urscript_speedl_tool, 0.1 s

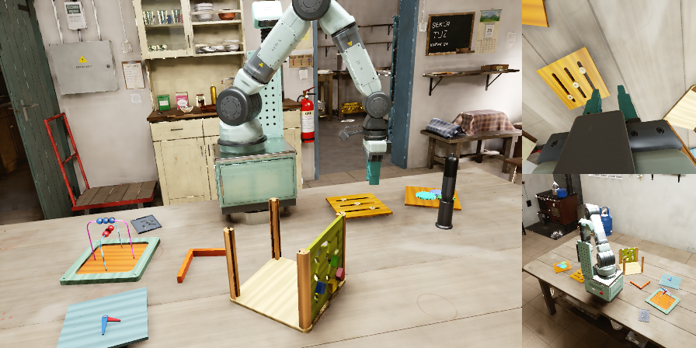R 313 381 1003, -1 100 0, -10 -1 -100, 32. Camera 536, -2 33 95, 100 6 0

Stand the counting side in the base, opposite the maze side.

speedl(in_tool([0.002, -0.194, 0.112, -0.03, 0.00, -1.09]), a=5)
rq_move(169)
